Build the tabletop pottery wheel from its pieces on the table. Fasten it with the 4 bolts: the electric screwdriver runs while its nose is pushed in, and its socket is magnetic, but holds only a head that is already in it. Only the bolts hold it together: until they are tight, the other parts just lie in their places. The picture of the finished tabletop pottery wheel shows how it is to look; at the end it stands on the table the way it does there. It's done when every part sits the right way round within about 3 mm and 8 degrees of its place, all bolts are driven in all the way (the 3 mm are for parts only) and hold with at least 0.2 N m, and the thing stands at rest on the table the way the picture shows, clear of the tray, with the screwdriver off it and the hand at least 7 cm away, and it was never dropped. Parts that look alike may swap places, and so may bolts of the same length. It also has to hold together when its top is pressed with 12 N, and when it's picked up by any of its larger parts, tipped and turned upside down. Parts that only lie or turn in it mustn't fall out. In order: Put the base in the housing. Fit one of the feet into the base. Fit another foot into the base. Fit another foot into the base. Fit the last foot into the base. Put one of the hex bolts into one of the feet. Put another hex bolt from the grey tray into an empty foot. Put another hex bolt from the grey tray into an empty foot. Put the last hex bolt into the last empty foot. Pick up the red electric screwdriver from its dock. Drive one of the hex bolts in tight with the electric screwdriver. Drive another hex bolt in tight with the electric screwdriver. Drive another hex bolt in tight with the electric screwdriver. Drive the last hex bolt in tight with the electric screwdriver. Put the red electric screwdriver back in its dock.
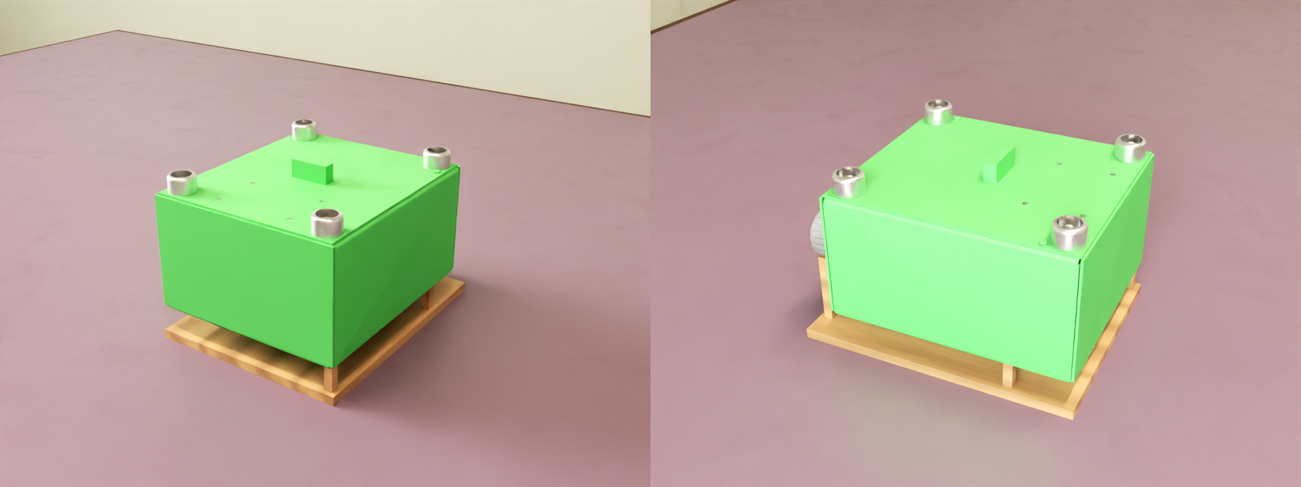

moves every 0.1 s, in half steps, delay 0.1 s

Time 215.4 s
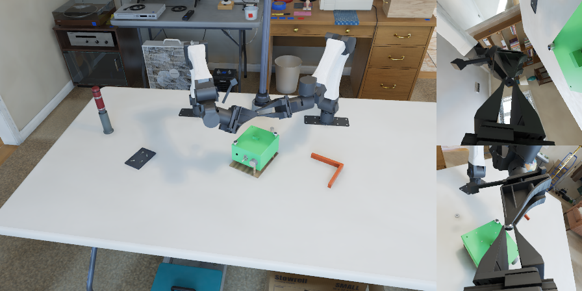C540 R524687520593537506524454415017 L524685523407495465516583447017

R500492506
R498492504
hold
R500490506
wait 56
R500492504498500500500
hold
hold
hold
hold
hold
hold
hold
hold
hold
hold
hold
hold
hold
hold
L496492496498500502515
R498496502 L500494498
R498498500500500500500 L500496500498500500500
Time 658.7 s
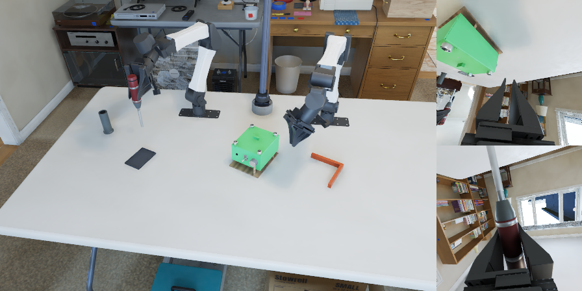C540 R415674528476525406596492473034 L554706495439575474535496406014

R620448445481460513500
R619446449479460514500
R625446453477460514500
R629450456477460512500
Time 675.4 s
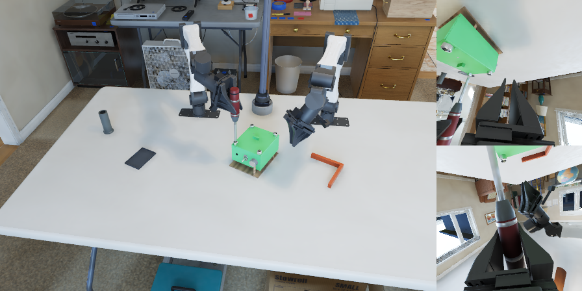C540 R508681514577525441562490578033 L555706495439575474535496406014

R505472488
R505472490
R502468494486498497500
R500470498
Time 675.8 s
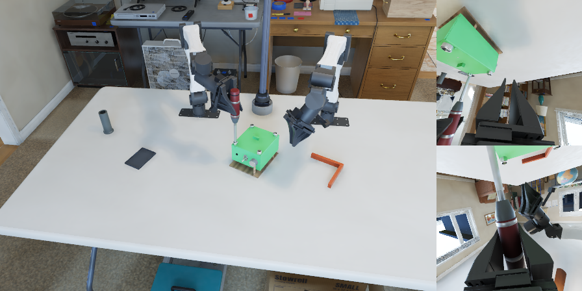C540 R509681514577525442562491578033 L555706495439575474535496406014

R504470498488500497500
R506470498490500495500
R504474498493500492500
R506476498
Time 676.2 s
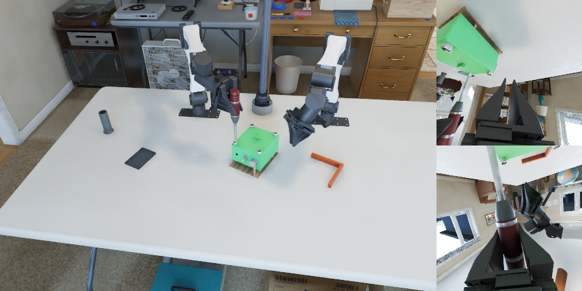C540 R509681514577525441562489577033 L555706495439575474535496406014

R506476498490498497500
R500476496486498499500
R498474498484498501500
R498474498
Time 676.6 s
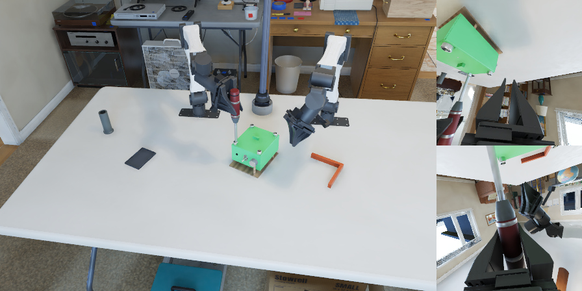C540 R509681514577525441563489577033 L555706495439575474535496406014

R500476498
R502478500490500497500
R502478498492500497500
hold
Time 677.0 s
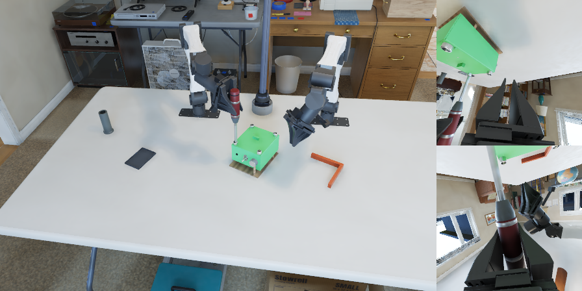C540 R509681514577525441562490578033 L555706495439575474535496406014

hold
hold
hold
hold
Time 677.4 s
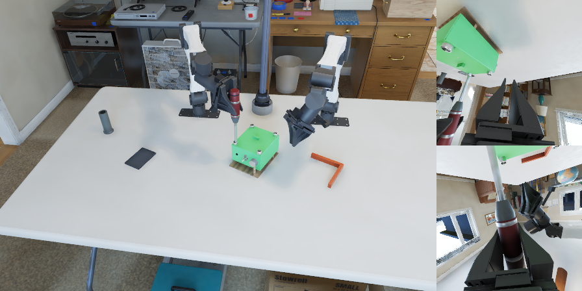C540 R509682514577525441562490578033 L555706495439575474535496406014

hold
hold
hold
hold
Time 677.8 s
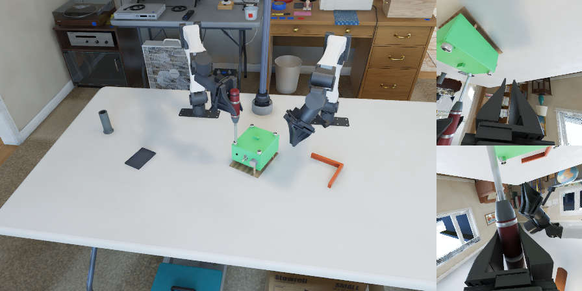C540 R509682514577525441562490578033 L555706495439575474535496406014

hold
hold
hold
hold
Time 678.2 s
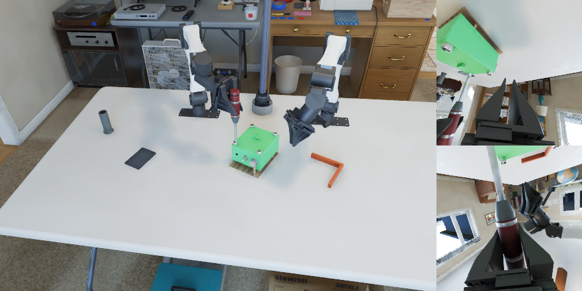C540 R509682514577525441562490578033 L555706495439575474535496406014

hold
hold
hold
hold
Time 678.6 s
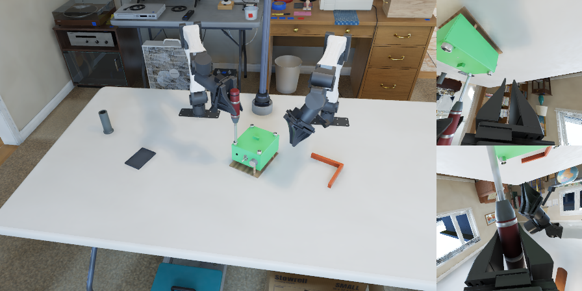C540 R509682514577525441562490578033 L555706495439575474535496406014

hold
hold
hold
hold
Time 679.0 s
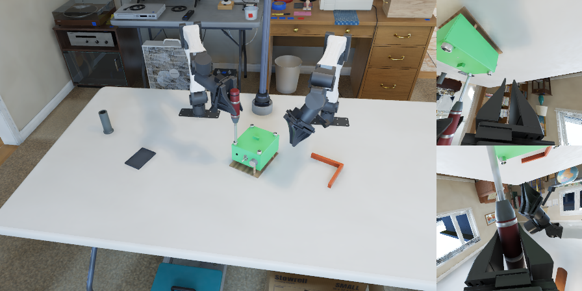C540 R509682514577525441562490578033 L555706495439575474535496406014

hold
hold
hold
hold
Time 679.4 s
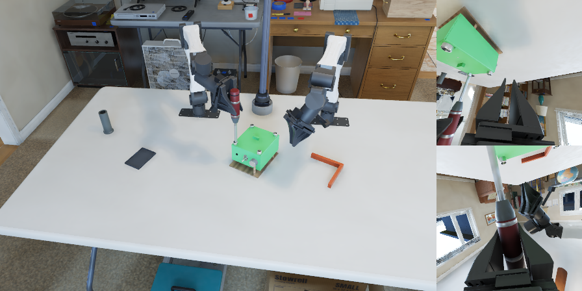C540 R509682514577525441562490578033 L555706495439575474535496406014

hold
hold
hold
hold
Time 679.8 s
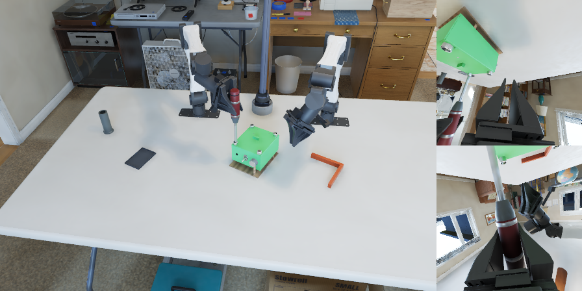C540 R509682514577525441562490578033 L555706495439575474535496406014

hold
hold
hold
hold
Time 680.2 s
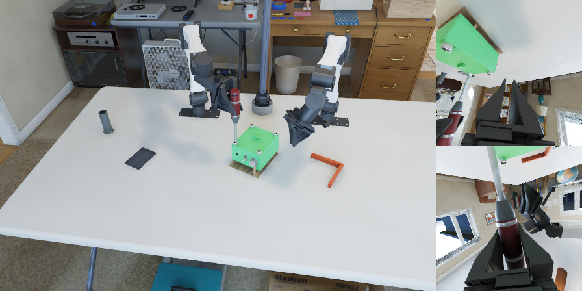C540 R509682514577525441562490578033 L555706495439575474535496406014

hold
hold
hold
hold
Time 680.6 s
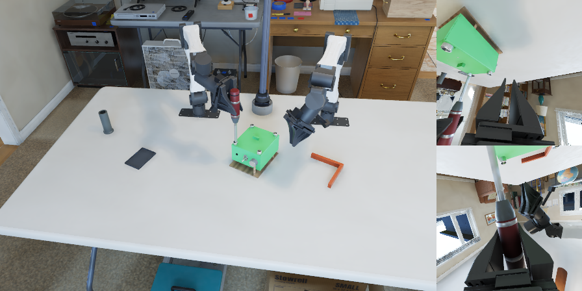C540 R509682514577525441562490578033 L555706495439575474535496406014

hold
hold
hold
hold
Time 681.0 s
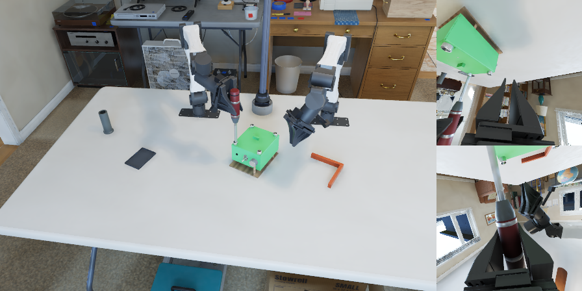C540 R509682514577525441562490578033 L555706495439575474535496406014

hold
hold
hold
hold
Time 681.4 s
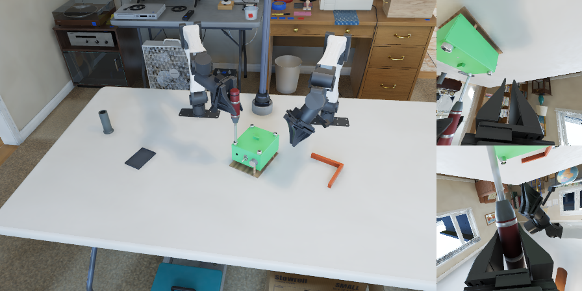C540 R509682514577525441562490578033 L555706495439575474535496406014

hold
hold
hold
hold
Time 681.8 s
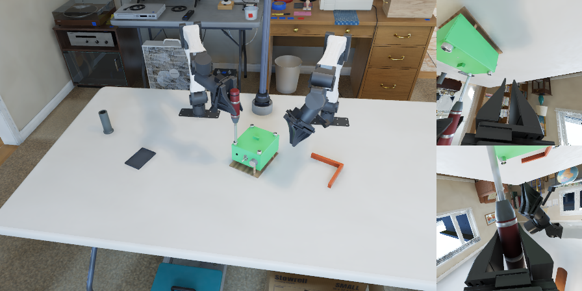C540 R509682514577525441562490578033 L555706495439575474535496406014

hold
hold
hold
hold
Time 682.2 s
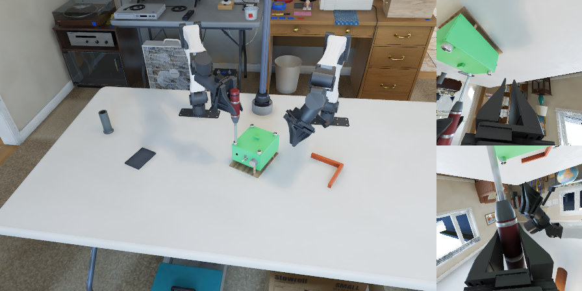C540 R509682514577525441562490578033 L555706495439575474535496406014

R502476498
R502472500490498499500
R500470500
R500470502488498499500
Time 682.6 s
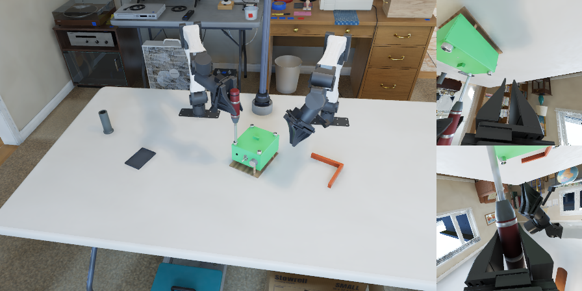C540 R509681514577525442562490578033 L555706495439575474535496406014

R502470504490498499500
R502472504492498497500
R500474502494500496500
R500472504490498499500
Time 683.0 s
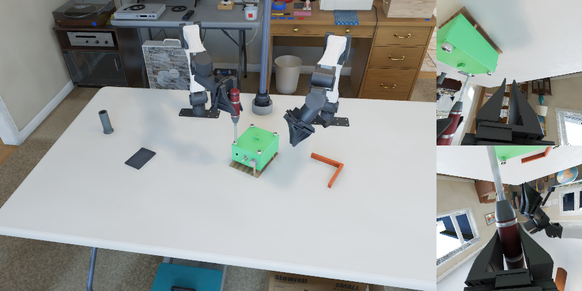C540 R509682514577525442562490578033 L555706495439575474535496406014

R498470502488498501500
R498470502486498501500
R498470500
R500472500490500499500
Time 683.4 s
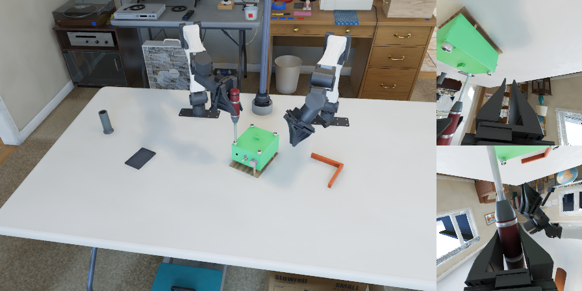C540 R508681514577525441562491578033 L555706495439575474535496406014

R502472498492500497500
R500472498
hold
hold
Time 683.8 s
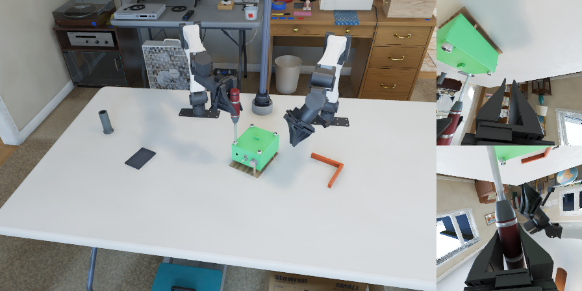C540 R509681514577525442562490578033 L555706495439575474535496406014

hold
hold
hold
hold
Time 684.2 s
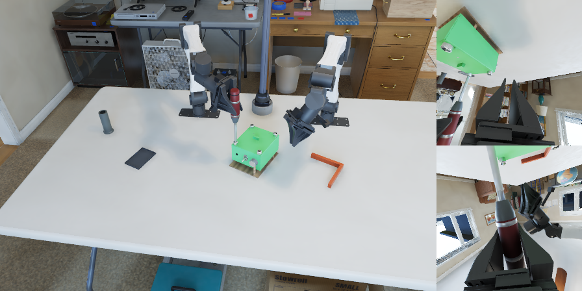C540 R509682514577525442562490578033 L555706495439575474535496406014

hold
hold
hold
hold
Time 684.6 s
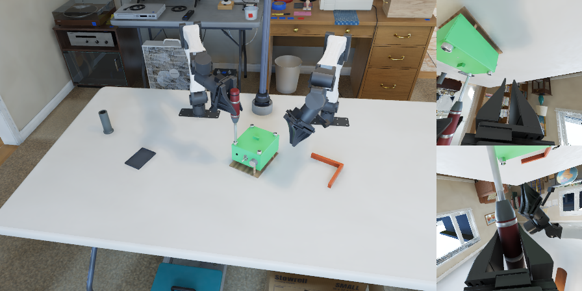C540 R509682514577525442562490578033 L555706495439575474535496406014

hold
hold
hold
hold
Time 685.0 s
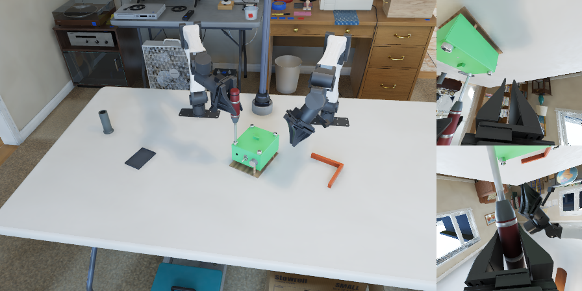C540 R509682514577525442562490578033 L555706495439575474535496406014

hold
hold
hold
hold
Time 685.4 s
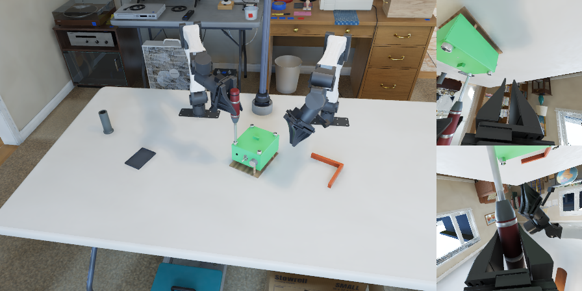C540 R509682514577525442562490578033 L555706495439575474535496406014

hold
hold
hold
hold
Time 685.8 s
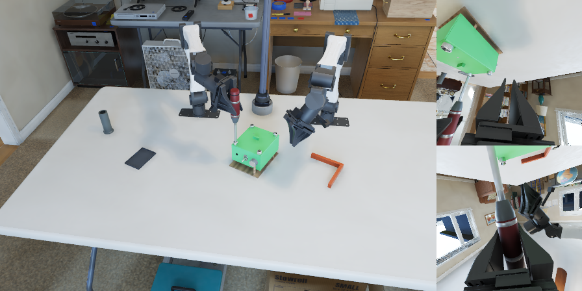C540 R509682514577525442562490578033 L555706495439575474535496406014

hold
hold
hold
hold
